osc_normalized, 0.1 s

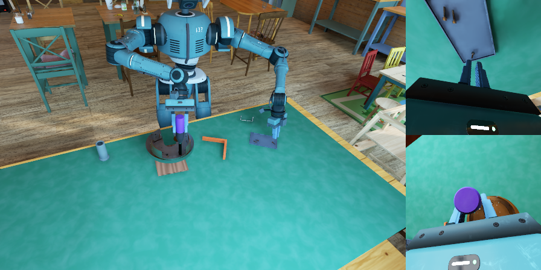R 639 -92 257, 57 -5 -82, -9 -100 0, 35. L 507 428 57, 18 11 -98, -54 84 -1, 11. Base. Camera 1368 -167 876, -73 17 -66, 18 98 6

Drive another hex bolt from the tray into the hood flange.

[-0.001, 0.000, -0.002, 0.000, 0.000, 0.000, 0.99, 0.010, -0.001, -0.027, 0.000, 0.000, 0.000, 0.85, 0.000, 0.000, 0.000]
